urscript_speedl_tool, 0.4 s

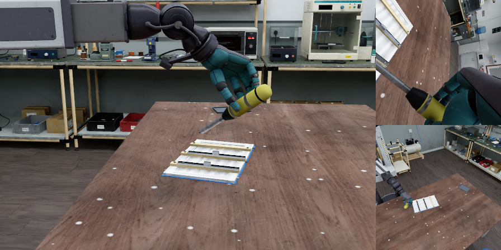R 119 191 893, 41 84 -36, 63 2 77, 28, tips 15 21 122, 21 65 123, 4 65 122, -13 65 120, -28 62 108. Base. Camera 1165, 0 26 97, 100 0 0

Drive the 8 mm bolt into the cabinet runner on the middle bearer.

speedl(in_tool([0.105, 0.158, -0.080, -0.16, -0.26, -0.22]), a=5)
rq_move(220)
set_thumb([0.000, 0.000, 0.000])
set_index([0.000, 0.000, 0.000])
set_middle([0.000, 0.000, 0.000])
set_ring([0.000, 0.000, 0.000])
set_little([0.000, 0.000, 0.000])
set_base([0.000, 0.000, 0.000])
